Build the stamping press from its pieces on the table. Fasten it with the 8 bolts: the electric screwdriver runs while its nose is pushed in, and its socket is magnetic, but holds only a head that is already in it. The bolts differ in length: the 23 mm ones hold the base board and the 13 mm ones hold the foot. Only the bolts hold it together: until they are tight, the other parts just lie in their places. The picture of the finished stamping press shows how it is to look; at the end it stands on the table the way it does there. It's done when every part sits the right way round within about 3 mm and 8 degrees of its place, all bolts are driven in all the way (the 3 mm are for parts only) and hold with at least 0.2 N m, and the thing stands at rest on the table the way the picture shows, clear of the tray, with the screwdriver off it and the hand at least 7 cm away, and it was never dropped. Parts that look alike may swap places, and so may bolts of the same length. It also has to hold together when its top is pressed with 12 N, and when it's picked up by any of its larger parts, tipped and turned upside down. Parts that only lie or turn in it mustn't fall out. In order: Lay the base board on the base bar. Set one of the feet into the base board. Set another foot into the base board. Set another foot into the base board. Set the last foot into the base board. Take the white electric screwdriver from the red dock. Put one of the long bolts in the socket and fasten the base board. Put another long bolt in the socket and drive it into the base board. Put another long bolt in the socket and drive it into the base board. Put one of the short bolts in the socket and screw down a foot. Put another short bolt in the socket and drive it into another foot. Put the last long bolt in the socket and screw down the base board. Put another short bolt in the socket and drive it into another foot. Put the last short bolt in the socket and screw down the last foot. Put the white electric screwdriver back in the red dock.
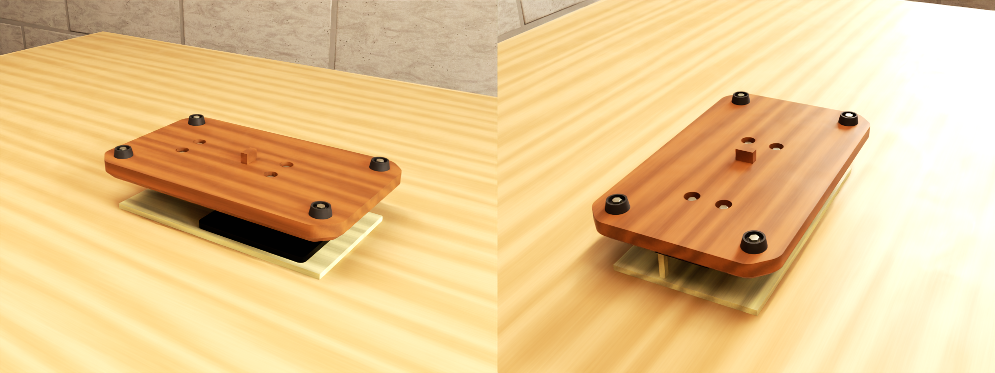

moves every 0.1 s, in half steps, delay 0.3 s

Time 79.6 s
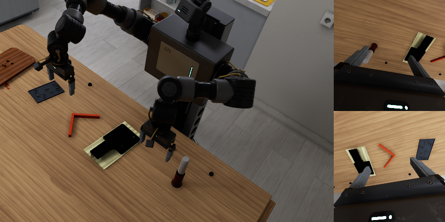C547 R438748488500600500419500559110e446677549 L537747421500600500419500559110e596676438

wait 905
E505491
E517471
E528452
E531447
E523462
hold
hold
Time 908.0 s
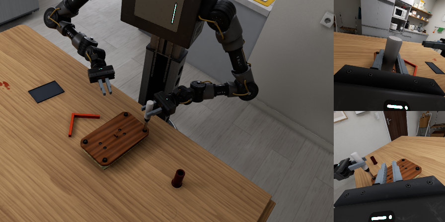C547 R484756494540518410408507461016e408743598 L525763480419504441441500581030e643751530

hold
hold
hold
L500512500
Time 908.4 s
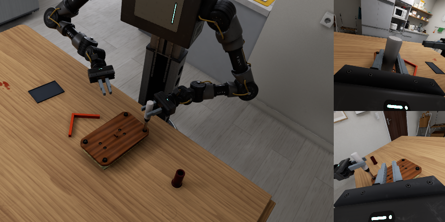C547 R484756494540518410408507461016e408743598 L525763480419504441441500581030e643751530

hold
hold
L500512500
hold
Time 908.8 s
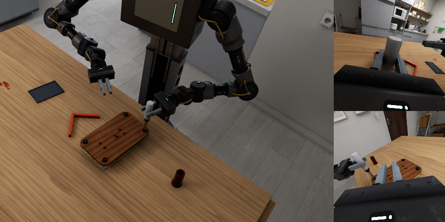C547 R484756494540518410408507461016e408743598 L525763480419504441441500581030e643751530

hold
L500512500
hold
L500512500
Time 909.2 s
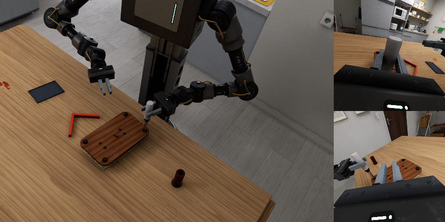C547 R484756494540518410408507461016e408743598 L525763480419504441441500581030e643751530

hold
hold
hold
hold
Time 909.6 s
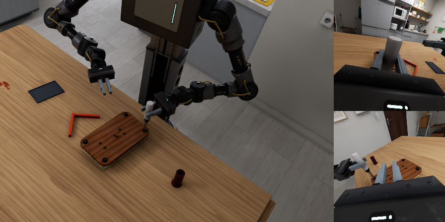C547 R484756494540518410408507461016e408743598 L525763480419504441441500581030e643752530

hold
hold
hold
hold
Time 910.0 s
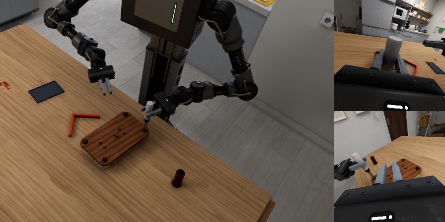C547 R484756494540518410408507461016e408743598 L525764480420504441441500581030e642752530

hold
hold
hold
hold
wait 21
